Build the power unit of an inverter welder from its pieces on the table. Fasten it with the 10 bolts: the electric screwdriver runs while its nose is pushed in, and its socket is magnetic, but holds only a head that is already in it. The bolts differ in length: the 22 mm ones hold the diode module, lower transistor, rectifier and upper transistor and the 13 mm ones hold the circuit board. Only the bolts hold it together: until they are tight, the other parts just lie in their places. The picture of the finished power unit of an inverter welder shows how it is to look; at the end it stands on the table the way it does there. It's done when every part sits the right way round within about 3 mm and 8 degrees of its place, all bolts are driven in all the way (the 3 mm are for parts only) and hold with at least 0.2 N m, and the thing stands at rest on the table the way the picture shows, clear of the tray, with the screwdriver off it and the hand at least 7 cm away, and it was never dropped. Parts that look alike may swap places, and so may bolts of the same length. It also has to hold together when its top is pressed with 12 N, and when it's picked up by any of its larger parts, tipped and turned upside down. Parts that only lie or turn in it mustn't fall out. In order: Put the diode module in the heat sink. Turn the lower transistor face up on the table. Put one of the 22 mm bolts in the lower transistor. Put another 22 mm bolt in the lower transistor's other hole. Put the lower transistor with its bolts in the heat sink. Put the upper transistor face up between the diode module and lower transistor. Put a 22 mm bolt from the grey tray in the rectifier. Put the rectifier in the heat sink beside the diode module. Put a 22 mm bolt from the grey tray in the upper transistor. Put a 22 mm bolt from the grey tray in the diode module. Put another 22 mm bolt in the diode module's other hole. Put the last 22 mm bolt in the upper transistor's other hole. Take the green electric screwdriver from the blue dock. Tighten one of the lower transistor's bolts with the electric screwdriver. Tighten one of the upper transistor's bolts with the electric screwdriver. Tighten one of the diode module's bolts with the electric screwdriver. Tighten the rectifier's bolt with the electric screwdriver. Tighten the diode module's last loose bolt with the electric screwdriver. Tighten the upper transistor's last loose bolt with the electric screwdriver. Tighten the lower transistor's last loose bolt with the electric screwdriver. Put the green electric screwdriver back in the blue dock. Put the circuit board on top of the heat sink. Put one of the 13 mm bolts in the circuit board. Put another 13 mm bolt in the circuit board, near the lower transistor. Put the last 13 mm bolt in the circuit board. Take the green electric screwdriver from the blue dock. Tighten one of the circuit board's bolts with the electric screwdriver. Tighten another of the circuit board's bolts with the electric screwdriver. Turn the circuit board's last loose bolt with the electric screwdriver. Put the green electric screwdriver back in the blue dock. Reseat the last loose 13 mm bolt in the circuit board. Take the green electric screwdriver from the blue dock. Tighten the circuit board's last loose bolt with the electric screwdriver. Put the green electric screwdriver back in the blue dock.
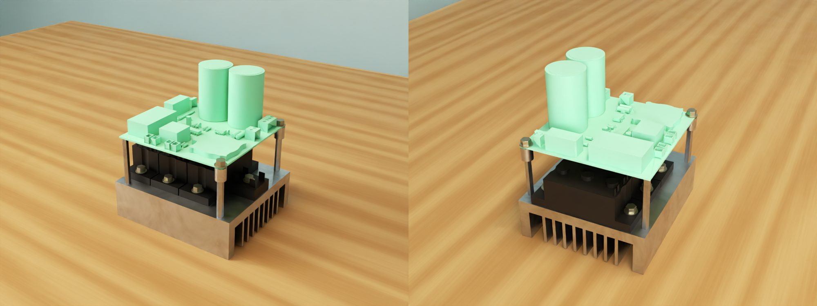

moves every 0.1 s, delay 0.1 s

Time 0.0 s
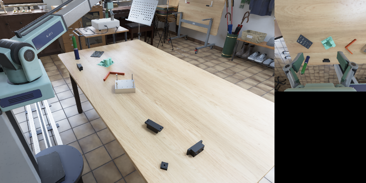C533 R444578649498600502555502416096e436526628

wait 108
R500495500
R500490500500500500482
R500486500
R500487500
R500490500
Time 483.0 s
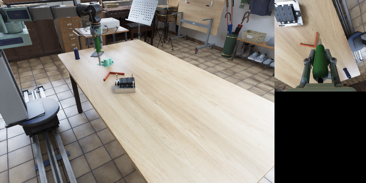C533 R435601548501600501400501495030e415545554

B499564500
B499568500
B499570499
B498571499
B498572499
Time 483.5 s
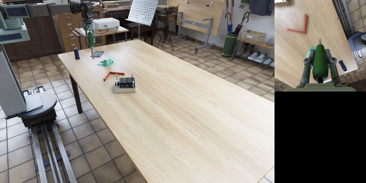C533 R416601578501600501400501495030e396545582

B499572500
B499571500
B498568500
B498565499
B499560499
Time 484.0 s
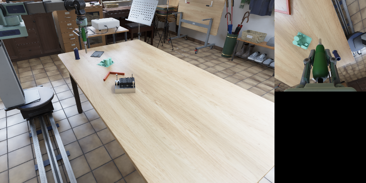C533 R395601609501600501400501495030e375546614

B499555500
B499549500
B499543500
B499536500
B500528500
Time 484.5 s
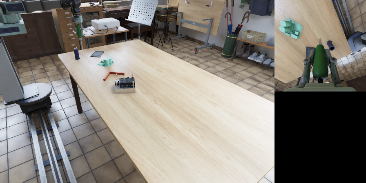C533 R381601631501600501400501495030e359545637

B500520500
B499511500
hold
hold
hold
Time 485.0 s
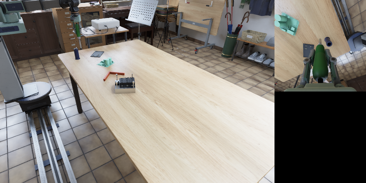C533 R377601637501600501400501495030e354545645

hold
hold
hold
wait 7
R498499501
R489498506
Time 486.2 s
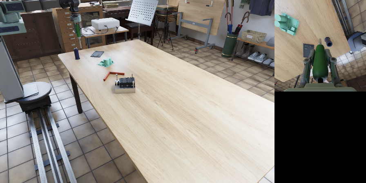C533 R377601637501600501400501495030e354545645

R478498513
R466497520
R460498523
R465501520
R475504515
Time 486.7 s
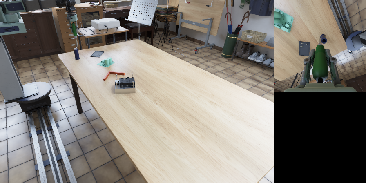C533 R366601644501600501400501495030e345545650

R488504509
R495503504
hold
hold
R500499500
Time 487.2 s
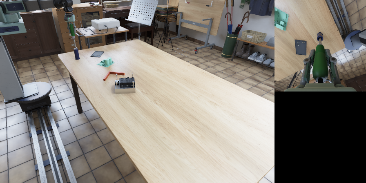C533 R361602647501600501400501495030e339547654

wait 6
R500504500
R500510501
R500516501
R500520501
R500527500
R500534500
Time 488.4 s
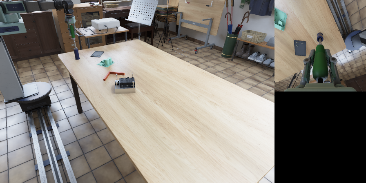C533 R361607647501600501400501495030e339551654

R500540500
R500541500
R500536500
R500528500
R500517500
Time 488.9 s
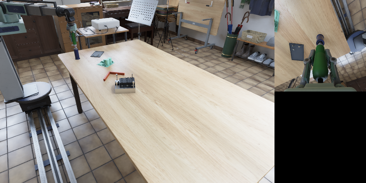C533 R361623647501600501400501495030e339564654

hold
hold
hold
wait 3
R500501500
R500503500
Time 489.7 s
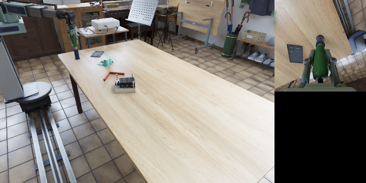C533 R361627647501600501400501495030e339568654

R500505500
R499506500
R499506500
R500505500
hold
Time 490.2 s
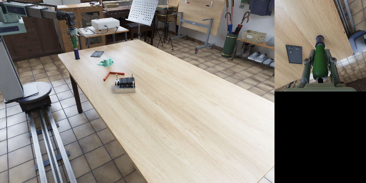C533 R361629647501600501400501495030e339570654

R500499500
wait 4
R500500500500500500517
hold
hold
hold
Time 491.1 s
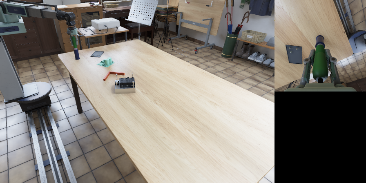C533 R361629647501600501400501495034e339570654

hold
hold
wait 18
R500499500
R501490500
R501478501
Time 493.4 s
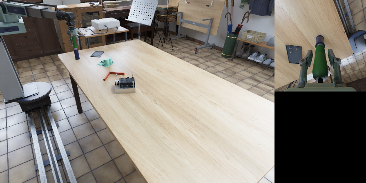C533 R361629647501600501400501495048e339570654

R500467501
R498460500
R497457500
R499457500
R502460501500496500500
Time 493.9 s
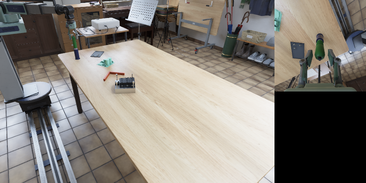C533 R361615647501600501400501495048e338559655

R505464501500491500500
R507472502500485500500
R508479503500481500540
R509486503500479500500
R509491503500478500500
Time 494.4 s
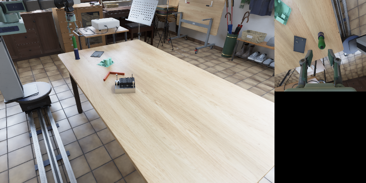C533 R363602648501600501402502478051e340547655

R509493503500478500500
R510495503500477500500
R510497503500477500500
R510498503500478500500
R508498504500478500500
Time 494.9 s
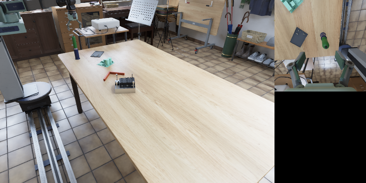C533 R366599649501600502415501447088e344544656

R508498504500478500500
R507499504500478500500
R508500503500478500500
R508501503500478500500
R508500503500477500500
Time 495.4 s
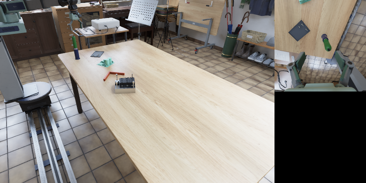C533 R369599650500600502436501423088e347544657

R508500503500477500500
R507500502500477500500
R507500502500478500500
R507501502500478500500
R507501503500478500500
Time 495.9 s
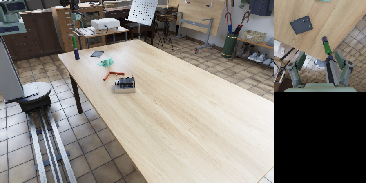C533 R373599650499600502465501406088e350544658

R508501503500478500500
R508502503500478500500
R508503503500478500500
R508506503500478500500
R508508504500478500500
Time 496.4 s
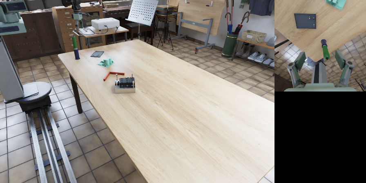C533 R376600651499600502496501400088e354544659

R508512504500478500500
R509517504500477500500
R509525503500477500500
R510532503500478500500
R510541504500479500500
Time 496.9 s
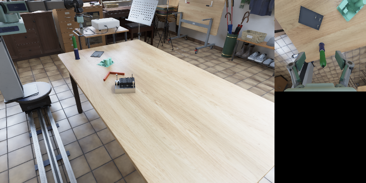C533 R380607652498600501529502404088e357549661

R510546505500481500500
R508542504500484500500
R507532502500488499500
R504518500500493499500
hold
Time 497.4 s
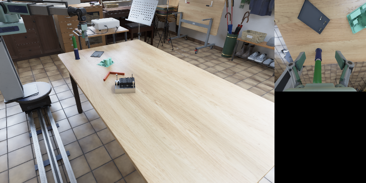C533 R384623653498600501551501414088e360564662

hold
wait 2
R500500500
B500498500
B501491500
B501479500
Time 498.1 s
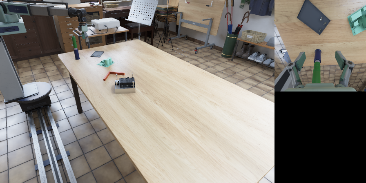C533 R384624653499600501553501415088e361566662

B500465500
B501453499
B502445499
B501439500
B501436500
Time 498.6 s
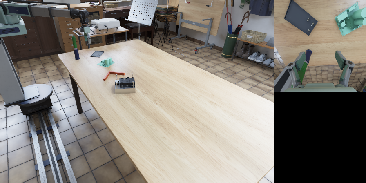C533 R395624637499600501552501415088e371566645

B502437499
B502441499
B501448500
B501457500
B501468500
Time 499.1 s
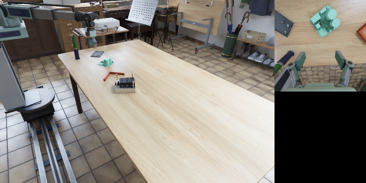C533 R412624609499600501552501415088e389566618

B500482500
hold
R499499501500500500500
hold
hold
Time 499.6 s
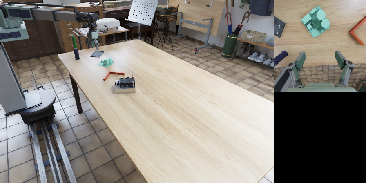C533 R417624602499600501552501415088e393566610

hold
hold
hold
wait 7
R502502501500496500500
R504503501500491500500
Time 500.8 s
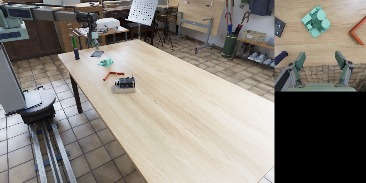C533 R417624602498600501552502415088e394566610

R506505502500485500500
R507506503500481500500
R508507503500479500500
R508508504500478500500
R508508503500477500500
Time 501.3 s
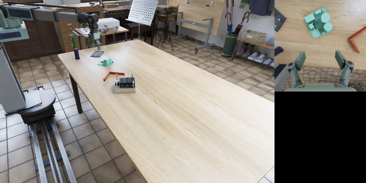C533 R419626602498600501569502427088e396567611

R508507503500477500500
R509507503500477500500
R510508503500478500500
R510508503500478500500
R510508503500478500500
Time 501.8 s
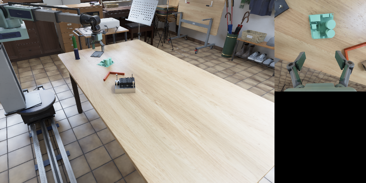C533 R423629603498600500589502454088e399570612

R509507503500477500500
R509507504500477500500
R508508504500477500500
R509508503500478500500
R509509502500478500500
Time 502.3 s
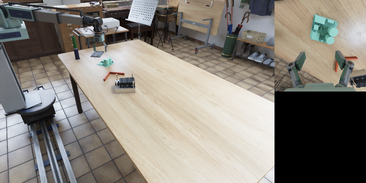C533 R428632605498600499599502485088e403573613

R509508502500478500500
R508508503500478500500
R508508503500477500500
R508508503500477500500
R509508503500477500500
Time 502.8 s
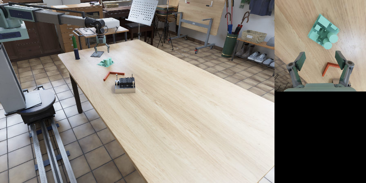C533 R432636606498600499598502518088e407576614

R509507504500478500500
R509507504500478500500
R509507504500478500500
R509508503500478500500
R509508503500478500500
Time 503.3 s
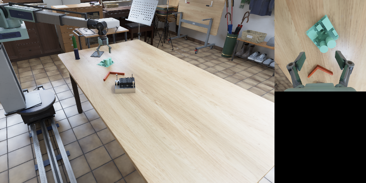C533 R436639608498600498587502549088e410579615

R509508503500477500500
R509508503500477500500
R509507503500478500500
R509507503500479500500
R508507503500480500500
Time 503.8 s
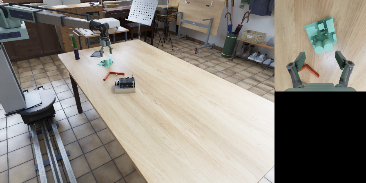C533 R440642609499600498567502574088e414582616

R507509502500484500500
R504511501500489500500
R502509501500494500500
hold
R501502500
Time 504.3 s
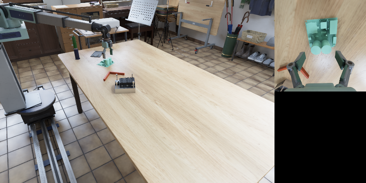C533 R442646610499600498549503587088e417585617

hold
hold
R500500500
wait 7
R500501500
R499506502500499500500
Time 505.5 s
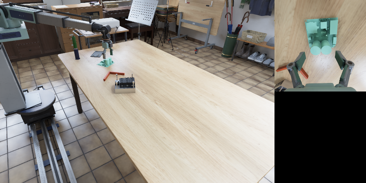C533 R443647610499600497549503587088e417586617

R499512503500498500500
R499519503
R500523501
R500524500
R500520500
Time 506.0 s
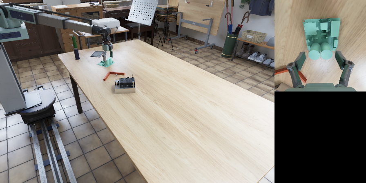C533 R442653611499600497547503588088e417591617

R500512500
hold
hold
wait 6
R500500500500500500460
R500500500500500500460
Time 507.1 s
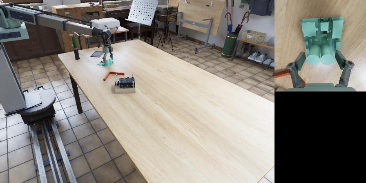C533 R442657611499600497547503588088e417595617

R500500500500500500460
R500500500500500500460
R500502500500500500490
R500501500500500500490
R500501500500500500490
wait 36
R500499499
R501489498
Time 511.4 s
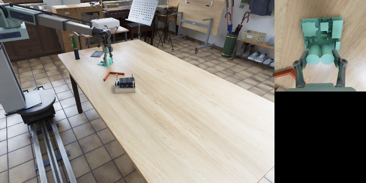C533 R442657611500600497547502588070e417595617

R503479493500503500500
R506472480500509500500
R508471466501516500500
R509475456501520500500
R509478452501522500500
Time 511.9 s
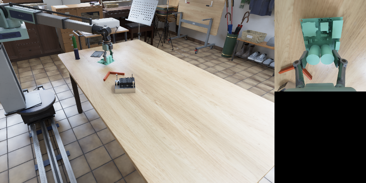C533 R444648604499600498557502582070e418588612

R509480451500523500500
R509481451500523500500
R508481452500523500500
R508481453500523500500
R509479451499523500500
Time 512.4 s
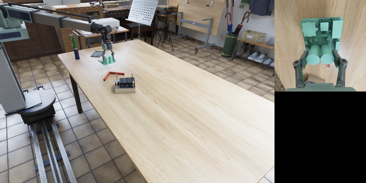C533 R447640583499600499581502559070e422581594

R509478450500522500500
R509478450500522501500
R509479451500522500500
R509480453500522500500
R507481457500520500500
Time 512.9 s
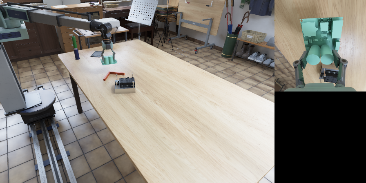C533 R451632562498600499595502530070e426573575

R505485466500516500500
R504490476500512500500
R502495487
R501497494
hold
